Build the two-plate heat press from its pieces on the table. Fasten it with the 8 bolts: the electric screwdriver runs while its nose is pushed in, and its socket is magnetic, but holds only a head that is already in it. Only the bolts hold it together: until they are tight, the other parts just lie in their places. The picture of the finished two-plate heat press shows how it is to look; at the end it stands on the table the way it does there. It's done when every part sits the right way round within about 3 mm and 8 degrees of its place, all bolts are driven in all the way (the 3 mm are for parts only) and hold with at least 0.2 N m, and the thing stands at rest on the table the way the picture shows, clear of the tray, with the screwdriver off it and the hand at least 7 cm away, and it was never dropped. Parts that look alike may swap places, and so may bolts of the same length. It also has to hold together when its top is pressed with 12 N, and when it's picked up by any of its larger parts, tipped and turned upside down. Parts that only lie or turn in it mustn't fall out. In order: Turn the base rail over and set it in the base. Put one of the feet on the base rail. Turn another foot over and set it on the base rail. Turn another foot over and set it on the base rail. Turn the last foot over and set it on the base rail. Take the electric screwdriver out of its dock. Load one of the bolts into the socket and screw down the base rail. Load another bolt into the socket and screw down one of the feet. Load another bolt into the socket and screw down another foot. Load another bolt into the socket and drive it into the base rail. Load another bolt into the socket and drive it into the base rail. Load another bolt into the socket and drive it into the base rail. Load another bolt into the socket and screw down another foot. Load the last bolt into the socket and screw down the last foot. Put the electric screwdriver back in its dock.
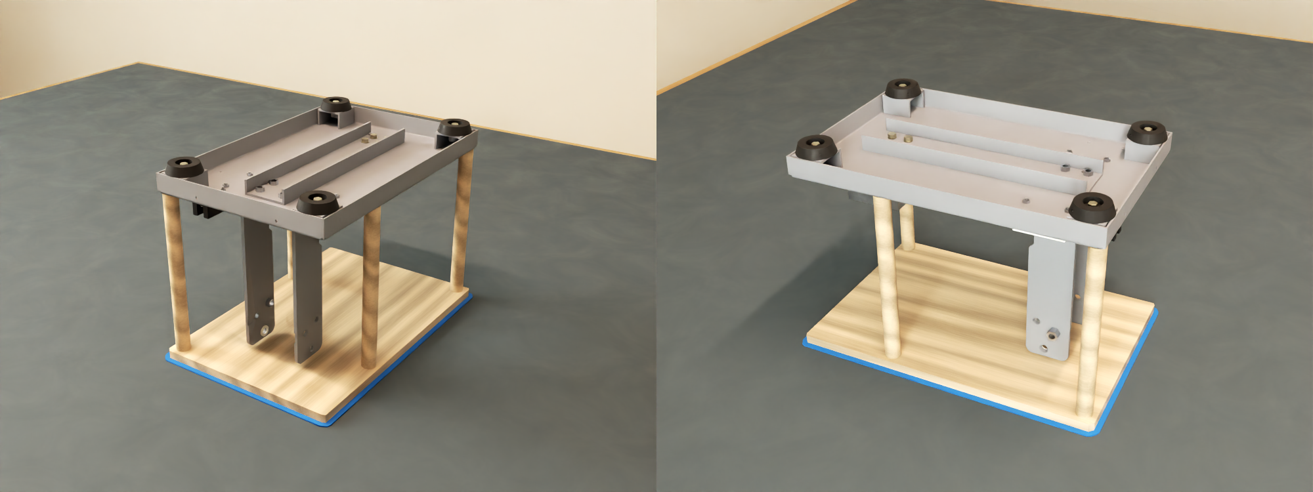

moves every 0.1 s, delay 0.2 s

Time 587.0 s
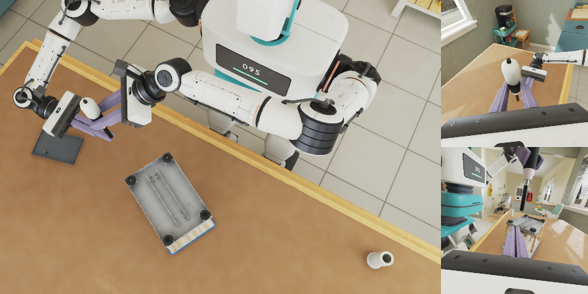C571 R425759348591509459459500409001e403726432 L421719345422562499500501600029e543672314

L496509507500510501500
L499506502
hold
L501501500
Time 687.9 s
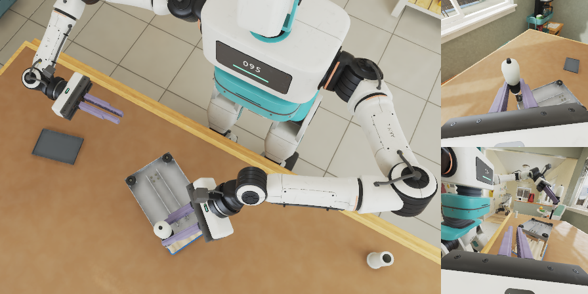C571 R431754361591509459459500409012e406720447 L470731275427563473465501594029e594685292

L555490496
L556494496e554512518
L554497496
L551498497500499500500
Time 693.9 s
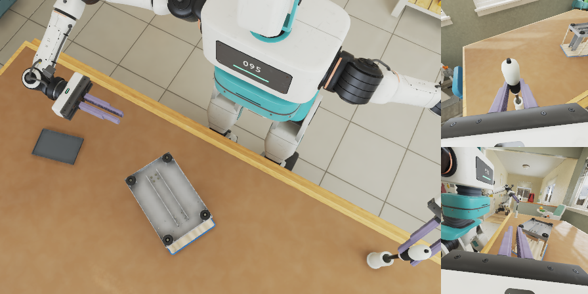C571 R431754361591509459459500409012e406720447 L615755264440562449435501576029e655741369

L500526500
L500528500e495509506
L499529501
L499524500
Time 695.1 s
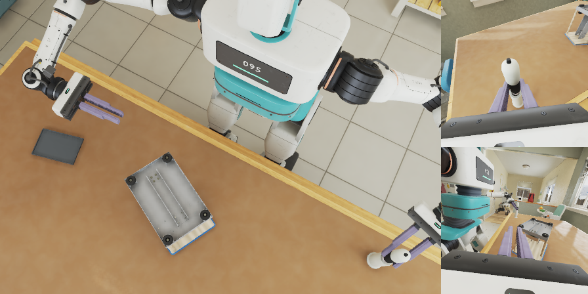C571 R431754361591509459459500409012e406720447 L615778263441562448435501576029e654744374

L499501500
hold
hold
hold
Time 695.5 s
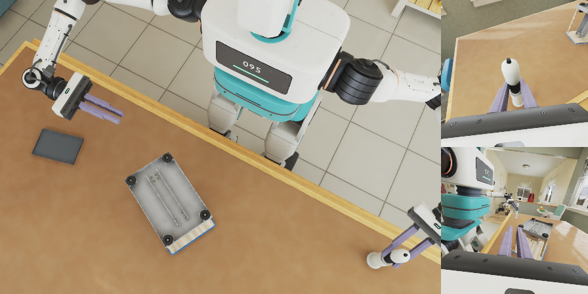C571 R431754361591509459459500409012e406720447 L616779263441562448435501576029e655742374

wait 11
L498501501500500500527
hold
hold
hold
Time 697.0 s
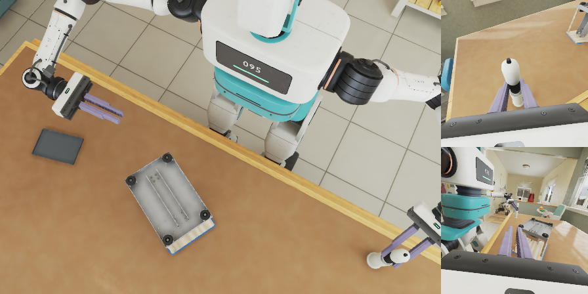C571 R431754361591509459459500409012e406720447 L616779263441562448435502576029e655742375

hold
hold
hold
hold
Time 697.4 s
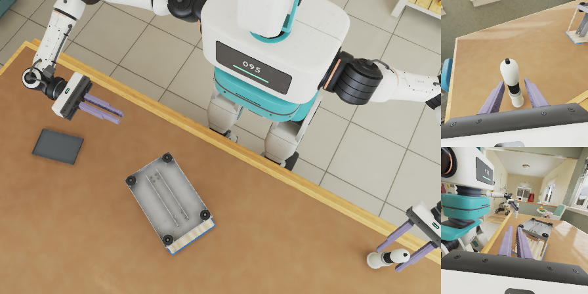C571 R431754361591509459459500409012e406720447 L615780264441562448435501576056e655742375

hold
L502498501
L505496503
L509492507
L513488510
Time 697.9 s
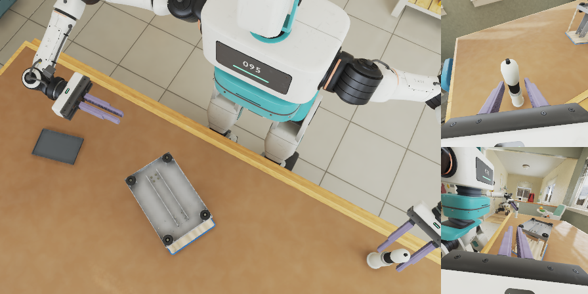C571 R431754361591509459459500409012e406720447 L616779264441562448435501576056e655742375

L515482513
L516478515
L513477513
L510480508e500497503
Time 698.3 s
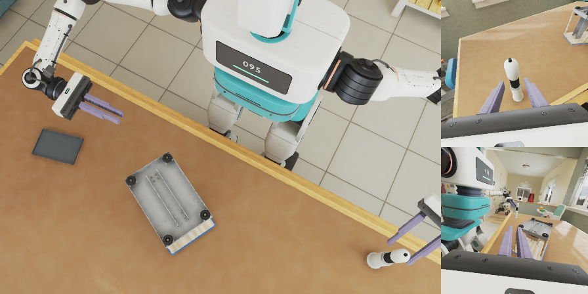C571 R431754361591509459459500409012e406720447 L623771269441562448435501576056e655740380

L505486504
L502492501
L500496500
hold
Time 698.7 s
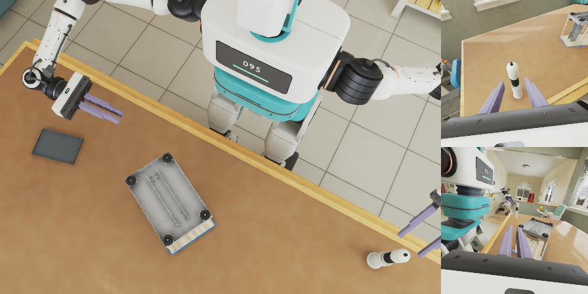C571 R431754361591509459459500409012e406720447 L625765272441562448435501576056e655738381

hold
hold
hold
hold
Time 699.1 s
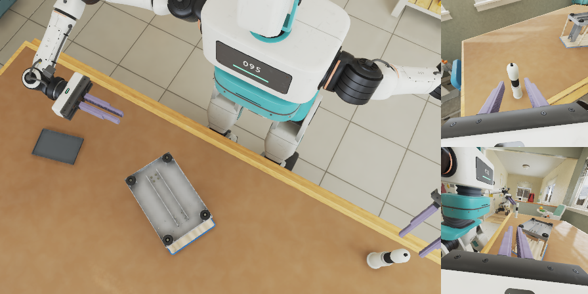C571 R431754361591509459459500409012e406720447 L625764272441562448435501576056e655738381

hold
hold
hold
hold
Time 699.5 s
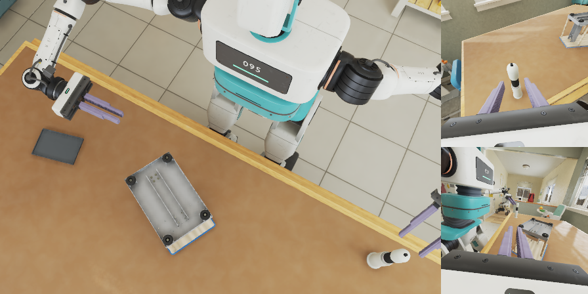C571 R431754361591509459459500409012e406720447 L625764272441562448435501576056e655738381

done
